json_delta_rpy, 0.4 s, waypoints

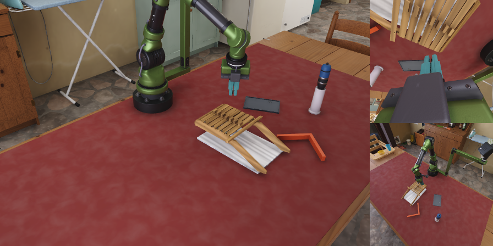R 341 103 164, -12 16 -98, -76 -65 -1, 6. Camera 985 -755 771, -59 56 -58, 69 73 1

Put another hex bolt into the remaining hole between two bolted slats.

{"arm": {"position": {"x": 5.7, "y": -104.1, "z": -7.4}, "rotation": {"roll": 14.4, "pitch": 12.4, "yaw": -20.4}, "grip": 0.00}}
